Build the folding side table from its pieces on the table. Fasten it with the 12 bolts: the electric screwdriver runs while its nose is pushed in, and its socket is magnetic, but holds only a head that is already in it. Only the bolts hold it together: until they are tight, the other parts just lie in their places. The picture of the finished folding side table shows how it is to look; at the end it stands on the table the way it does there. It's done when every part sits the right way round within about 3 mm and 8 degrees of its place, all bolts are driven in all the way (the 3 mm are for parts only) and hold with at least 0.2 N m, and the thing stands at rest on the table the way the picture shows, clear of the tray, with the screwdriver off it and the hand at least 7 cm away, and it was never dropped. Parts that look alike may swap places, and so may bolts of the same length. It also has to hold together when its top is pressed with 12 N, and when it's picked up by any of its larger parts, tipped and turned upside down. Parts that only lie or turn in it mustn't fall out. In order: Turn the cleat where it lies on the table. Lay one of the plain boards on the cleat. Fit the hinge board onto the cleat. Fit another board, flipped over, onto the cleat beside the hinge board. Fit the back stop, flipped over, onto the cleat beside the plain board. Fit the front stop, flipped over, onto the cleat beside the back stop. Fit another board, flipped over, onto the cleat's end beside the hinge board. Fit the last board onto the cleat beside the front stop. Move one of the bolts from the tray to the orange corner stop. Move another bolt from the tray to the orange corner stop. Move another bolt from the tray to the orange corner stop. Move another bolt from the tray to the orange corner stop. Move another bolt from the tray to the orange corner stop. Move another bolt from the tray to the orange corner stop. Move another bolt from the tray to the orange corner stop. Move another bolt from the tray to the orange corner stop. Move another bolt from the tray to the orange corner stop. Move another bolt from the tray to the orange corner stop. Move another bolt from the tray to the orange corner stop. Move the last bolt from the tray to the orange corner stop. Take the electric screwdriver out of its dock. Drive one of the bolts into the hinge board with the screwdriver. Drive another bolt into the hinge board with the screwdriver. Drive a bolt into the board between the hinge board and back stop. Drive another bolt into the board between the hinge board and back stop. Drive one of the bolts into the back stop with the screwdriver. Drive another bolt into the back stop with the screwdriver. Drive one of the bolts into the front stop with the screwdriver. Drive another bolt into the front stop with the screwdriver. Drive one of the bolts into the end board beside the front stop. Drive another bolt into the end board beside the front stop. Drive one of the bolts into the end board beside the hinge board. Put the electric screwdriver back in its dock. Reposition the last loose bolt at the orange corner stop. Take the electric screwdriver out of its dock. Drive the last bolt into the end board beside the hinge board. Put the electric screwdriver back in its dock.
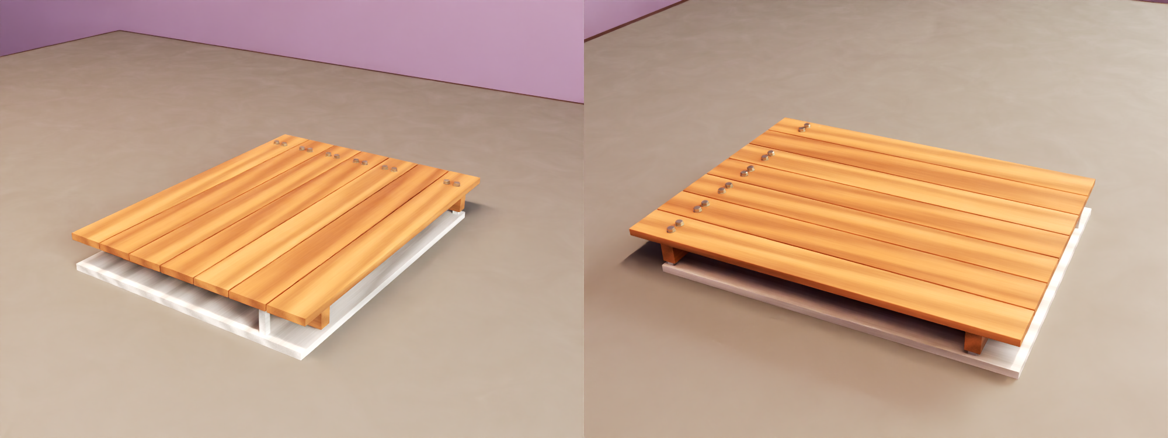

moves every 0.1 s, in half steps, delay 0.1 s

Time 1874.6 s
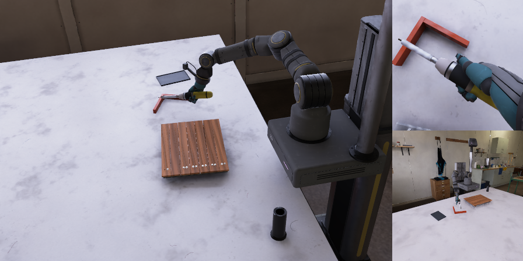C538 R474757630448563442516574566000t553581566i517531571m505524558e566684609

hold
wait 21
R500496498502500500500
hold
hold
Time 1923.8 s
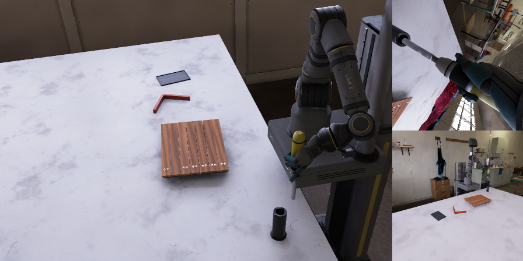C538 R546700471434545560438513423000t555580566i517529569m504523556e581631530

hold
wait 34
R496500502
R492502501
R486504499
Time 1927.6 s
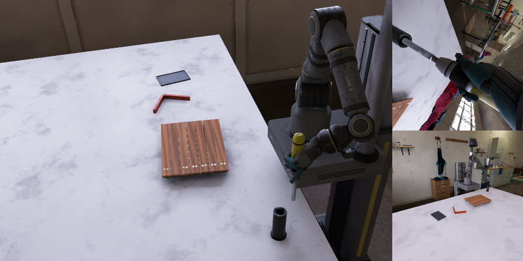C538 R546701471434546560438513423000t555580566i517529569m504523556e581631529

R478508498
R472510496
R468514496500498498500
R466514496
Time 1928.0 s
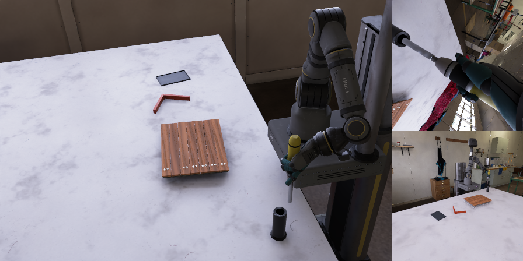C538 R543702470434545560438513423000t555580566i517529569m504523556e581632529

R466516496
R472516496
R478518496500500500500
R486516497
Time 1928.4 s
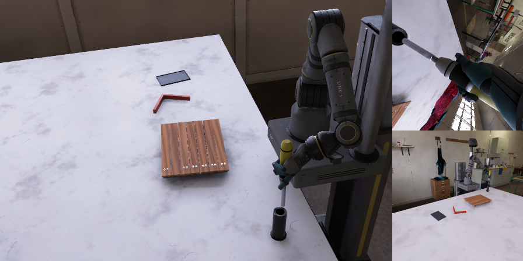C538 R538705469434545560439514422000t555580566i517529569m504523556e579632526

R492514501
R496510502
hold
hold
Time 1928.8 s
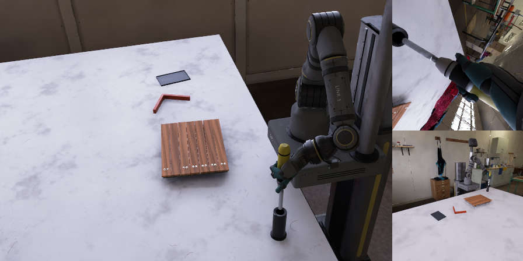C538 R537707469434545560439514422000t555580566i517529569m504523556e579633525

hold
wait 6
R498502502
R498506502
R498510502
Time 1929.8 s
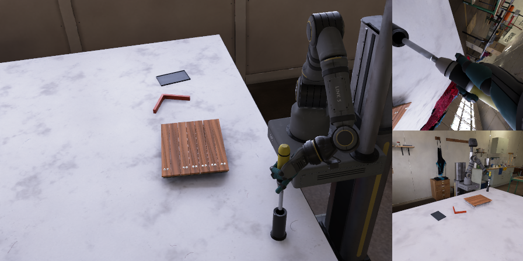C538 R537708469434545560439514422000t555580566i517529569m504523556e579633525

R500510502
R500510502
R500510502
R498512502
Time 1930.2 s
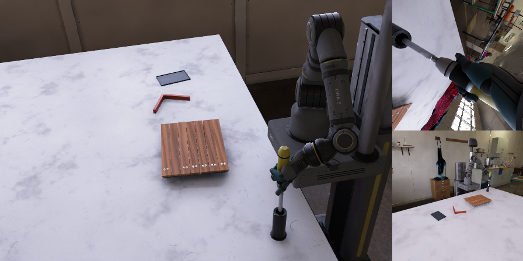C538 R537709469434545560439514422000t555580566i517529569m504523556e578633524

R498512502
R498512504
R498510504
hold
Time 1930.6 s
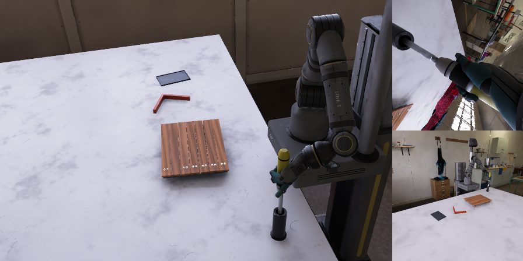C538 R537712469434545560439514422000t555580566i517529569m504523556e578634522

hold
hold
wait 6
R498502500
R498508500
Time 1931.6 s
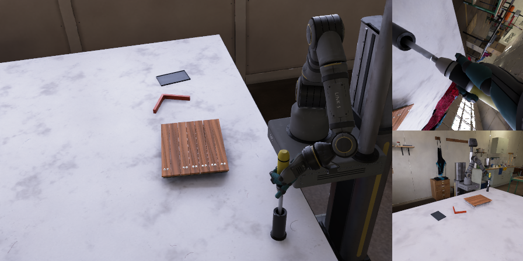C538 R537712469434545560439514422000t555580566i517529569m504523556e578634522

R498520500
R500534502
R500548502
R500556502
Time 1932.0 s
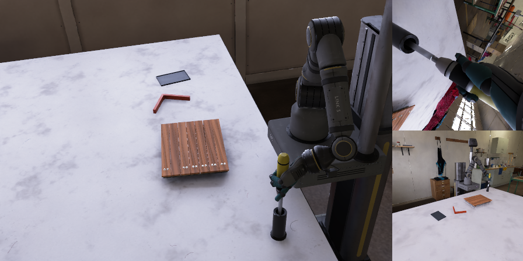C538 R537716469434545560438514422000t555580566i517529569m504523556e578635520

R500560502
R498560500
R498550500
R498538500
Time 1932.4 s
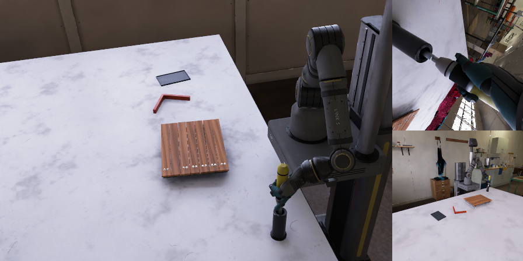C538 R537725469434545560438514422000t555580566i517529569m504523556e577638514

R500522500
R500512502
hold
hold
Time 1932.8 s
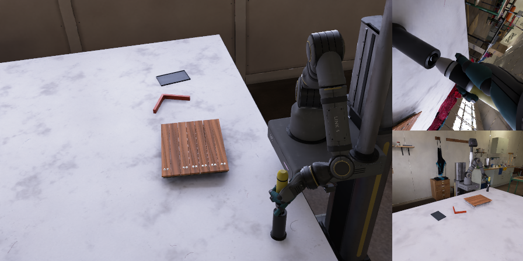C538 R537729469434545560439514422000t555580566i517529569m504523556e576640510

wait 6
R498500500
R498506500
R498510502
R500514502
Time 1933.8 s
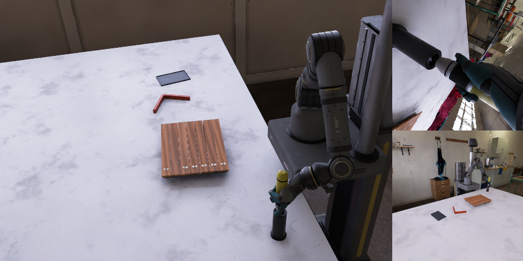C538 R537730469434545560439514422000t555580566i517529569m504523556e576640510

R500514502
R500514502
R498512502
R498514502
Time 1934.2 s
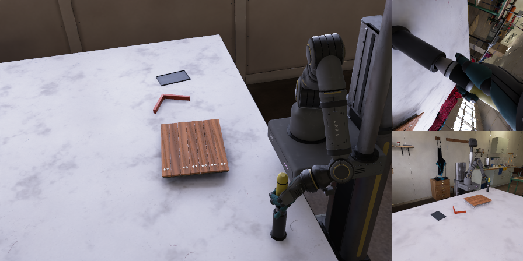C538 R537732469434545560439514422000t555580566i517529569m504523556e576641508

R498514502
R500514502
R500510502
R498498500
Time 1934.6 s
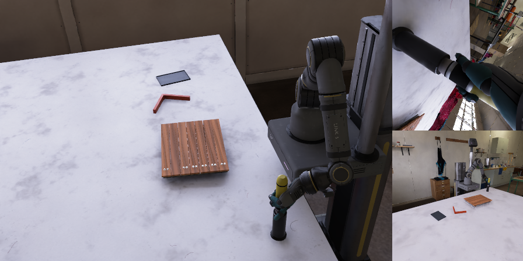C538 R537734469434545560439513422000t555580566i517528569m504523555e576642507

hold
hold
hold
hold
hold
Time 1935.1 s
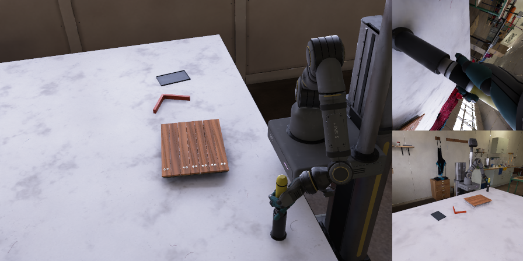C538 R537734469434545560439514422000t555580566i517528569m504523555e576642507

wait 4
R500500502i500500495m500504495
Ri501509506m500509513
Ri501528517m500526530
R498500500i502534517m500543534
Rt499500501i502530511m500544524
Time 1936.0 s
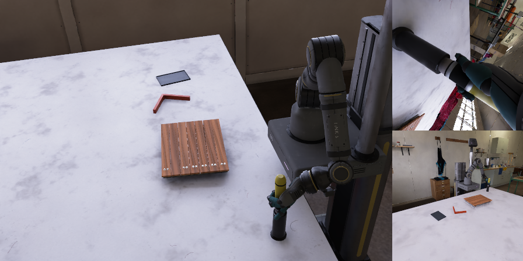C538 R537734469434545560439514422000t555580566i518545582m504537578e576642507

Rm500525509
Ri500507501m500510502
hold
hold
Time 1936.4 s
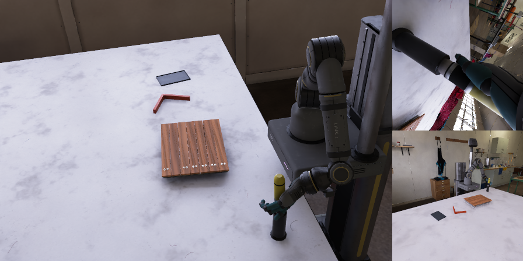C538 R537734469434545560439514422000t554580567i519567588m504571594e576642507

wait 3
Rt499500501
hold
hold
Rt499501500
hold
hold
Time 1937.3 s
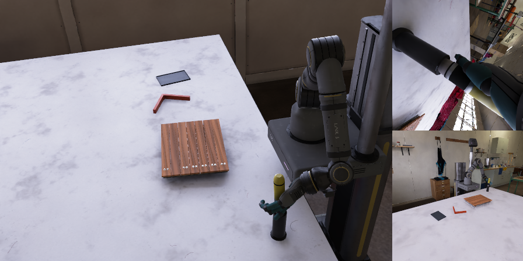C538 R537734469434545560439514422000t554580567i519568588m504571594e576642507

R498500498t500500499
R498500494
R499500486
R500500478
R510498467
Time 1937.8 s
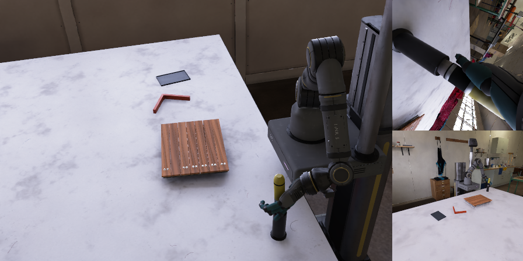C538 R537734468434545560439514422000t554580567i519568588m504571594e576643506

R523498458
R541498449
R554498444
R564498441
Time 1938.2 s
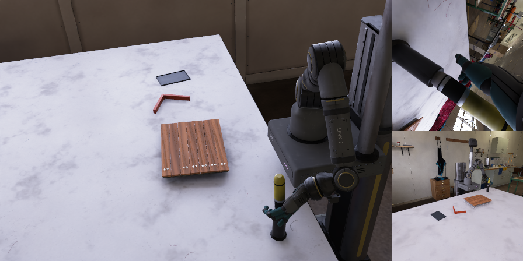C538 R540734462434545560438514422000t554580567i519568588m504571594e576645503

R566498441
R557498450
R543498461
R526498476
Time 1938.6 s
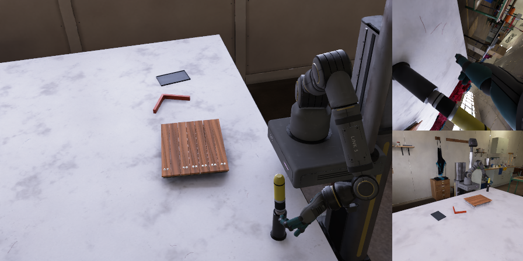C538 R550734453434545560439514422000t554580567i519568588m504571594e579650498

hold
hold
hold
hold
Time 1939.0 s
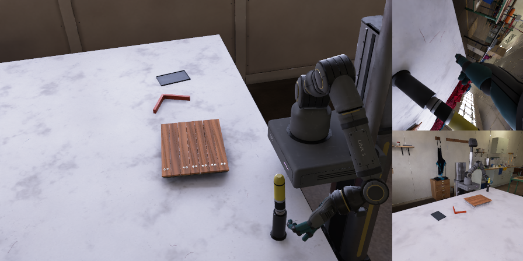C538 R553734450434545560439514422000t554580567i519568588m504571594e581652496

hold
hold
hold
hold
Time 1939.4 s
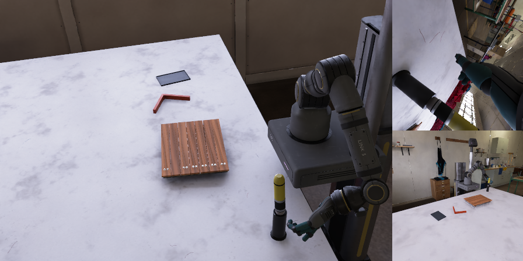C538 R553734450434545560439514422000t554580567i519568588m504571594e581652496

hold
hold
hold
hold
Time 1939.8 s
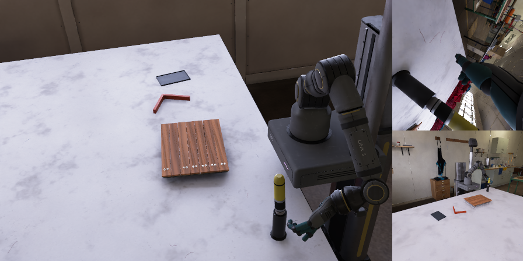C538 R553734450434545560439514422000t554580567i519568588m504571594e581652496

done
